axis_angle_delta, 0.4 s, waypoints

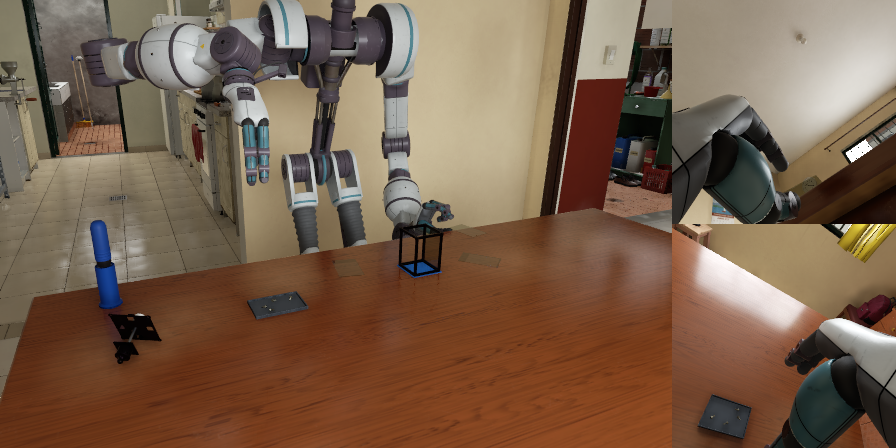R 625 -422 294, 0 0 -100, 99 -16 0, 119, tips 21 -13 152, 30 130 154, 6 130 155. L 371 249 1, 99 17 0, 0 0 -100, 15, tips 21 -33 153, 23 -83 155, 8 -55 93. Base. Camera 1623 -660 522, -87 36 -33, 38 92 0

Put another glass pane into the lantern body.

right thumb: 0.0 0.0 0.0; index: 0.0 0.0 0.0; middle: 0.0 0.0 0.0
left position: 3.0 0.5 0.0; gripper: 1.5; thumb: 0.0 0.0 0.0; index: 0.0 0.0 0.0; middle: 0.0 0.0 0.0
base: 0.0 0.0 0.0
